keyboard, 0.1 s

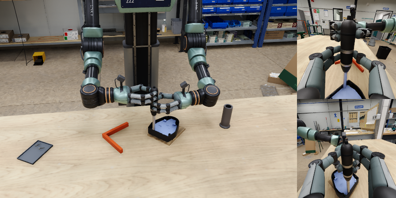R 17 500 862, 100 -1 10, 10 1 -100, 25, tips 0 -20 145, 12 21 146, -12 22 146. L 26 549 862, -97 2 -23, -23 -2 97, 24, tips 0 22 144, 12 -19 146, -12 -19 146. Base. Camera 720, 0 52 85, 100 0 0

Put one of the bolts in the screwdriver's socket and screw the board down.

R> x15 L> a1 f1 x15
